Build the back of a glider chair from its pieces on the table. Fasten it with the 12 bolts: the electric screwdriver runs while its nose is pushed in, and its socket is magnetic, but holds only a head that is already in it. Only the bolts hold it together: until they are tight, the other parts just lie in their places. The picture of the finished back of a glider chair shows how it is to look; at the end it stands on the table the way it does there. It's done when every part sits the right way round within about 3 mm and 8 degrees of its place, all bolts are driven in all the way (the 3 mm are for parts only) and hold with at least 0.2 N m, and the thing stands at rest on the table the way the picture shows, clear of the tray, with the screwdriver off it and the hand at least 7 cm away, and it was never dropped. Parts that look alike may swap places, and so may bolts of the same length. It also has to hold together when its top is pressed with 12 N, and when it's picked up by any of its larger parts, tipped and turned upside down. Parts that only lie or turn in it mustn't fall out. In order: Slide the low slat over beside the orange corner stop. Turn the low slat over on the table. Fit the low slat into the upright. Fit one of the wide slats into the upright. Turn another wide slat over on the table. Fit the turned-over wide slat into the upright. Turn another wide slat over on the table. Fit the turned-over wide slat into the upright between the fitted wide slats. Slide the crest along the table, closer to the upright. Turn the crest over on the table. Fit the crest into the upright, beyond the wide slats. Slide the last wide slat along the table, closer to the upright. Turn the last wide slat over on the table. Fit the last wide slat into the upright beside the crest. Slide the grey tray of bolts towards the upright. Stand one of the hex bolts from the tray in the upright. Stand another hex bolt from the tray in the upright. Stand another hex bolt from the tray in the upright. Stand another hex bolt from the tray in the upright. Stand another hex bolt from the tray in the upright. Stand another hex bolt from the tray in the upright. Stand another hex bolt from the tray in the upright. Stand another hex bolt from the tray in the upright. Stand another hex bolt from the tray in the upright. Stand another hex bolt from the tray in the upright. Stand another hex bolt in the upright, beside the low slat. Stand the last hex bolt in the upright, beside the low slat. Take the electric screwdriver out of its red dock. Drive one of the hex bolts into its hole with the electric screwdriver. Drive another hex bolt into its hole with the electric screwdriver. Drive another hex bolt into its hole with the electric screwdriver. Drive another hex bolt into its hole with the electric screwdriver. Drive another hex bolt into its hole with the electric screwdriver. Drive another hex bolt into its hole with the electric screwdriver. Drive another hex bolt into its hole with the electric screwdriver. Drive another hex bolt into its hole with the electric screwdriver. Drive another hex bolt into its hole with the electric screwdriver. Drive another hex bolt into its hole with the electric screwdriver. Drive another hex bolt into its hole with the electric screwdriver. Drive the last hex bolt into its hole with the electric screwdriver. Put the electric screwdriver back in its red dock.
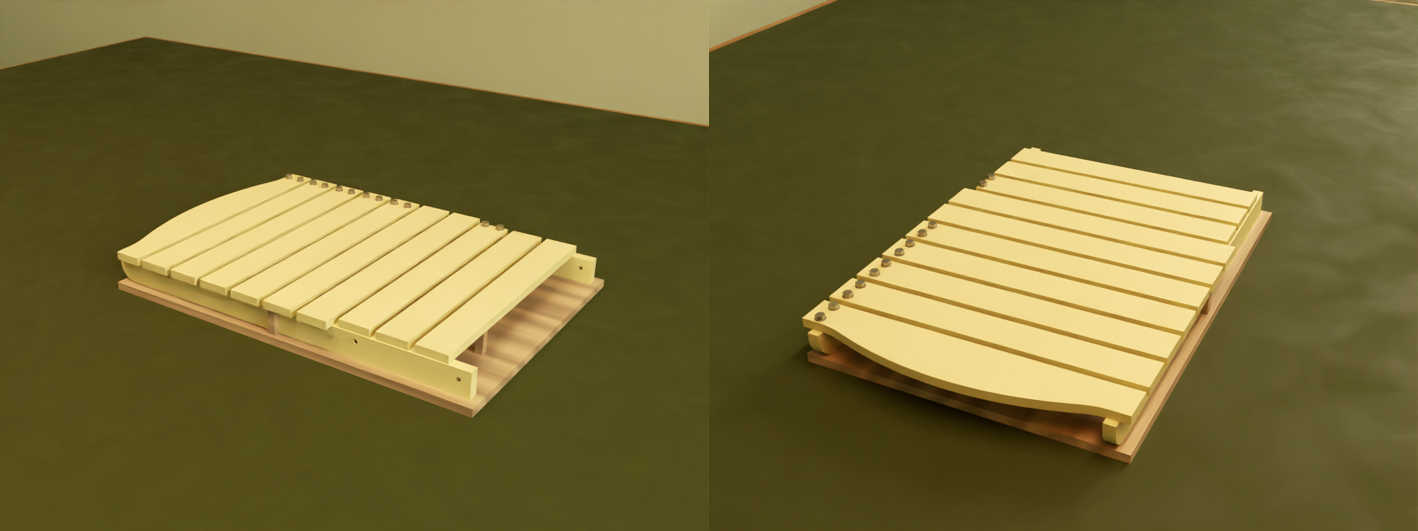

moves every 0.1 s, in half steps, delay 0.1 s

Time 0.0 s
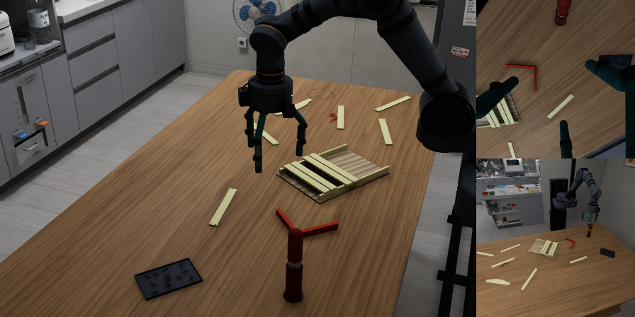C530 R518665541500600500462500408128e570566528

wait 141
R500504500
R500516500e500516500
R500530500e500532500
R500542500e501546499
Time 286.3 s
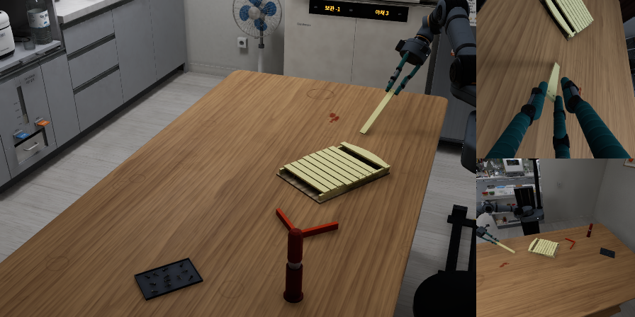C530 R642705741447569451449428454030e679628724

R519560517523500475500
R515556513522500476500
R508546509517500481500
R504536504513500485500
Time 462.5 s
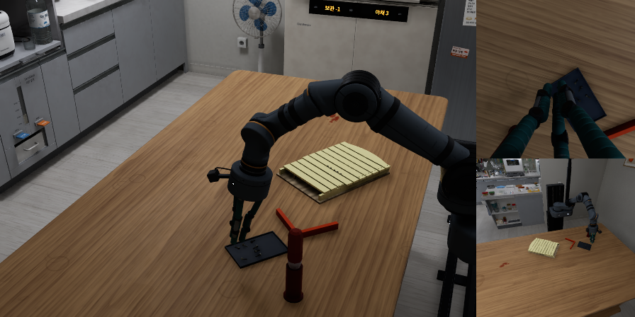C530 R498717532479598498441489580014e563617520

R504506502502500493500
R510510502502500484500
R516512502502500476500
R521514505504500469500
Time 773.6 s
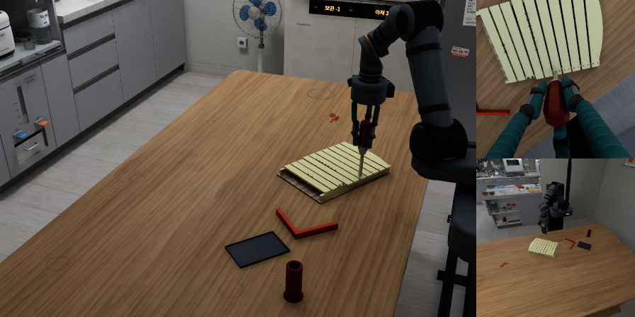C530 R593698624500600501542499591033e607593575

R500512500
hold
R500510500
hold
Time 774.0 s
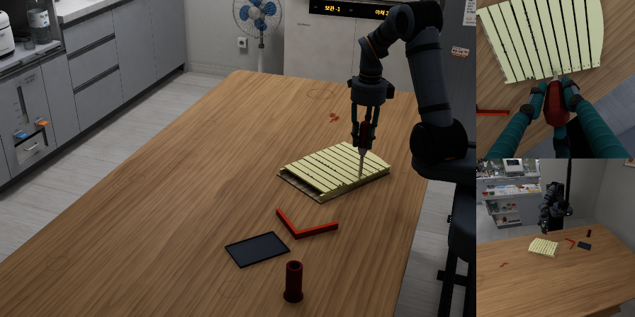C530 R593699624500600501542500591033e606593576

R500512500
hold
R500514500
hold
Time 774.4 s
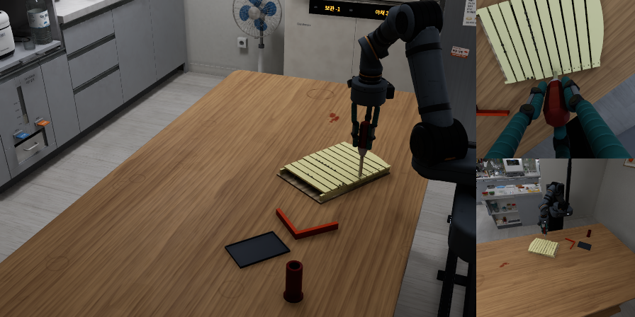C530 R593699624500600501542500591033e606593576

hold
R500512500
hold
hold
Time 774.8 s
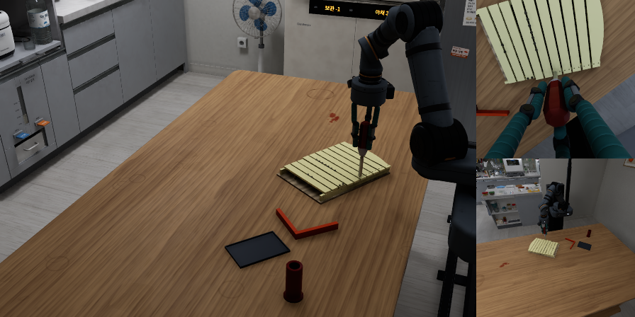C530 R593699624500600501542500591033e606593576

R500514500
hold
hold
hold
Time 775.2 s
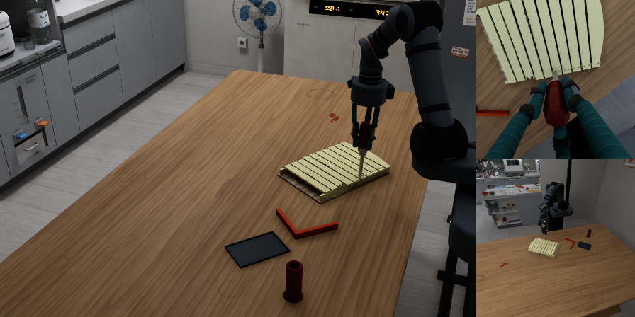C530 R593699624500600501542500591033e606594576

hold
hold
hold
hold
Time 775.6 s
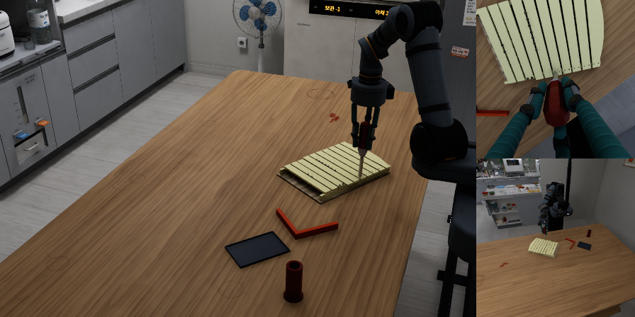C530 R593699624500600501542500591033e606594576

hold
hold
hold
hold
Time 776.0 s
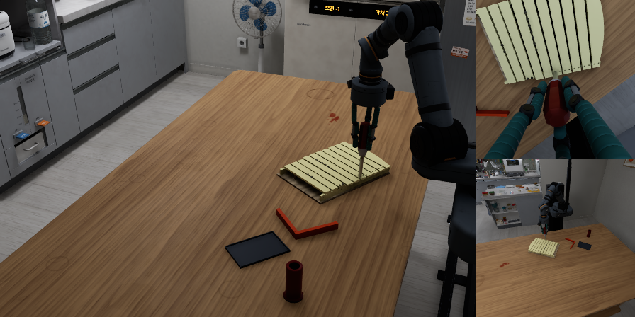C530 R593699624500600501542500591033e606594576

hold
hold
R500512500
hold
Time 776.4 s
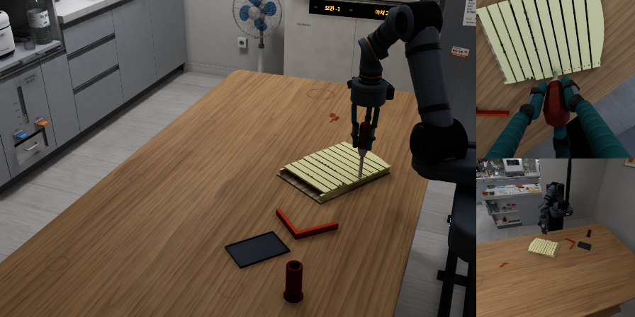C530 R593699624500600501542500591033e606594576

R500514500
hold
hold
hold
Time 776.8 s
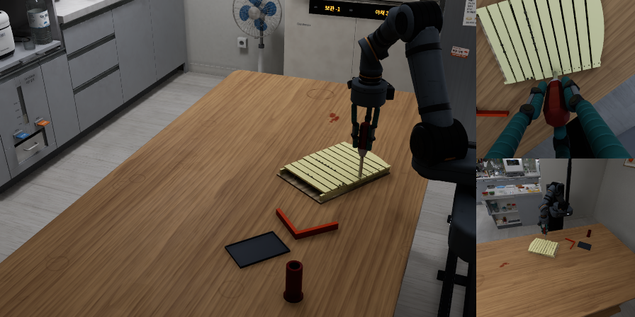C530 R593699624500600501542500591033e606594576

hold
hold
hold
hold
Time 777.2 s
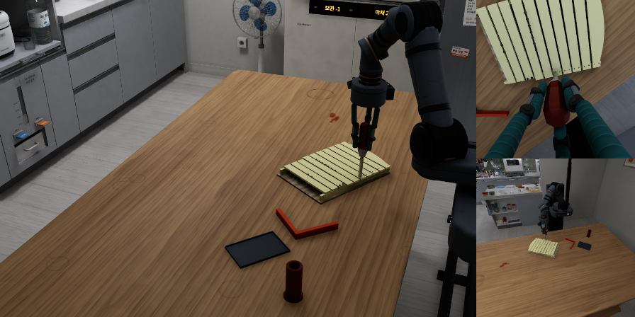C530 R593700624500600501542499591033e606594576

R500514500
hold
hold
hold
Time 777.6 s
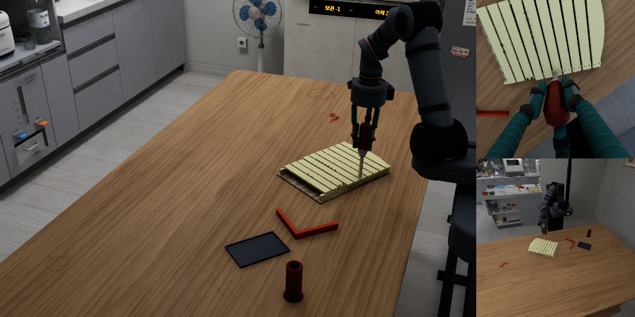C530 R593700624500600501542499591033e606594576

hold
hold
hold
hold
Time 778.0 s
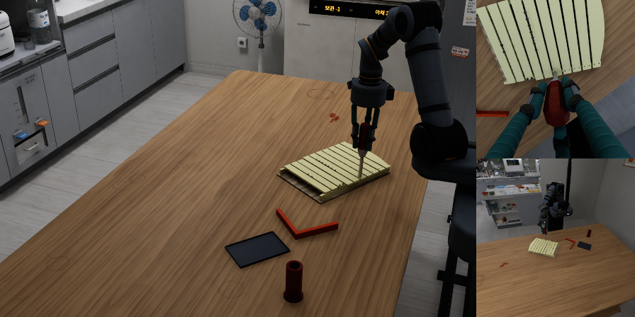C530 R593700624500600501542500591033e606594576

R500514500
hold
hold
hold
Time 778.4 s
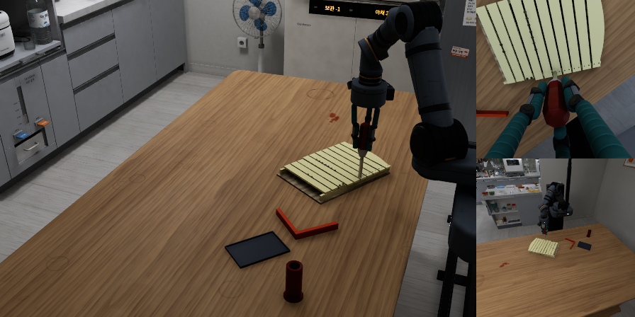C530 R593700624500600501542499591032e606594576

hold
hold
hold
hold
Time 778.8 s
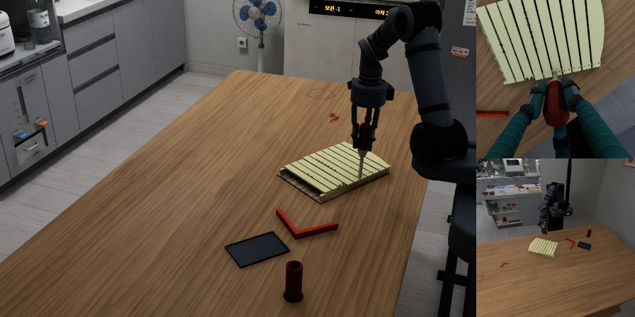C530 R593700624500600501542499591032e606594576

hold
hold
hold
hold
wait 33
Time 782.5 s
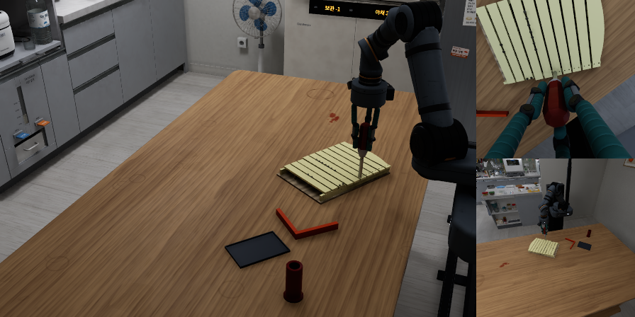C530 R593700624500600501542499591032e606594576

hold
hold
hold
hold
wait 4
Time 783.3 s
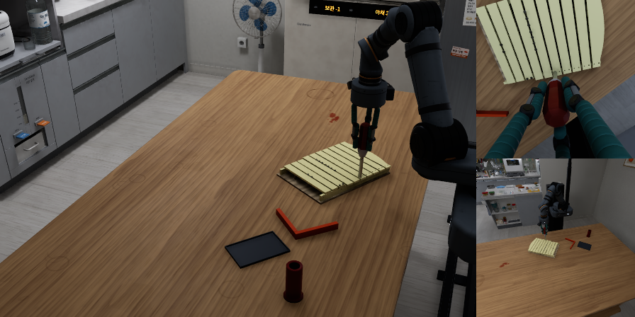C530 R593700624500600501542499591032e606594576

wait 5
R500512500
R500510500
R500508500
R499504501
R499498501499500499500
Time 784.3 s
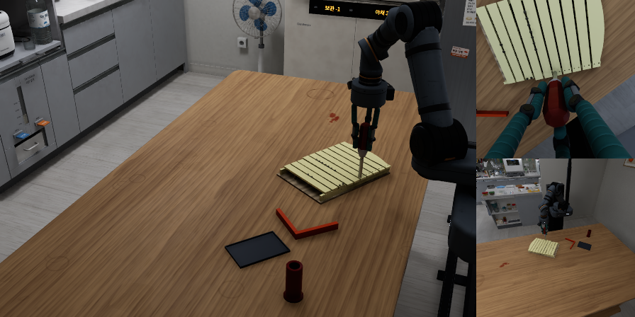C530 R593700624500600501542499591032e606594576

R496496504494500497500
R493498510492500494500
R491498514489500491500
R490498515487500493500
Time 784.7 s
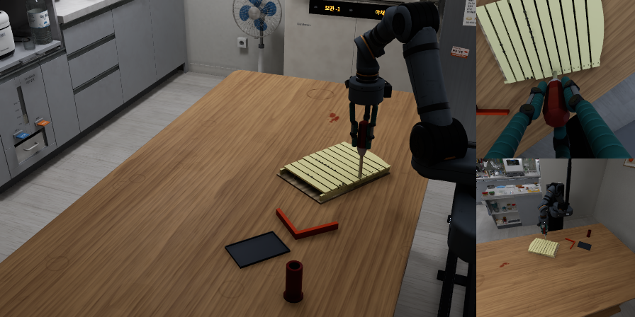C530 R592699625503600497542502591032e605595579

R488500517487500493500
R488500517487500493500
R488500517489500491500
R487500515490500493500
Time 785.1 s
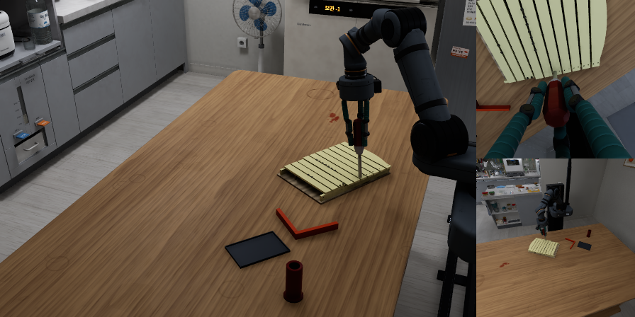C530 R590699628511598485542509590032e601601590

R488502514490500495500
R490502515490502495500
R491500514493502496500
R493500510496500498500
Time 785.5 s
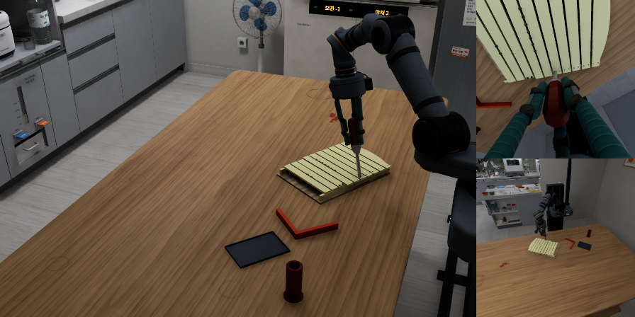C530 R587700631518595476543515589032e598609599

R494498505497500500500
R496494504499500499500
R497490503499500499500
R499488501
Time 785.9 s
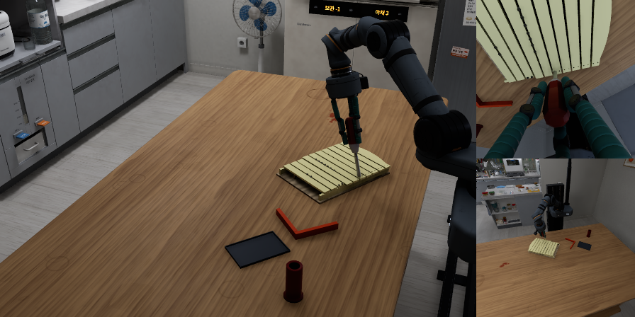C530 R586700633520594473544516588032e596612602

R500484500
R500482500
R496482498503500503500
R486486497510500507500
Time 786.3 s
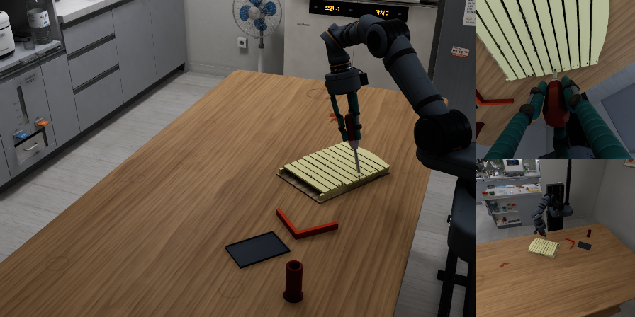C530 R586697633520594473544517588032e597612602

R479490495518500510500
R476494492522500515500
R476494492524500516500
R476494495524500516500
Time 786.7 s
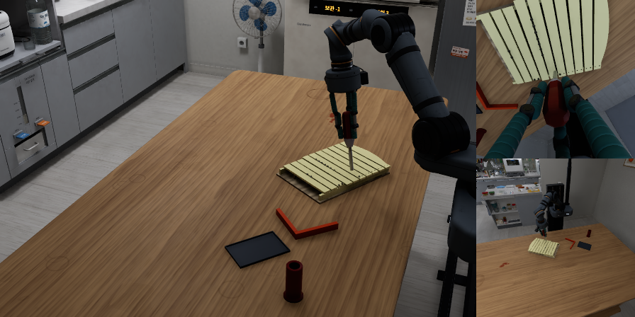C530 R582695632512598484543510590032e598605594

R477498497521500513500
R483502497515500510500
R489504497510500507500
R494506500506500503500
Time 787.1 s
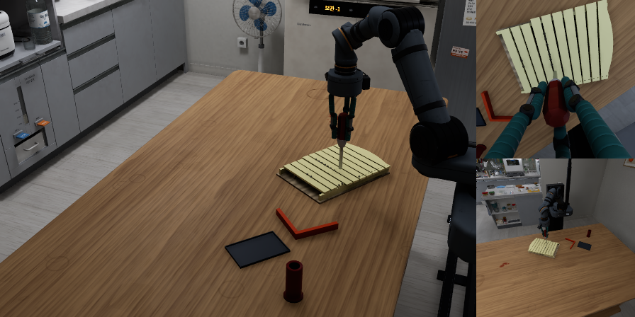C530 R577695631501600499542500591032e599599583

R499504499
hold
hold
hold
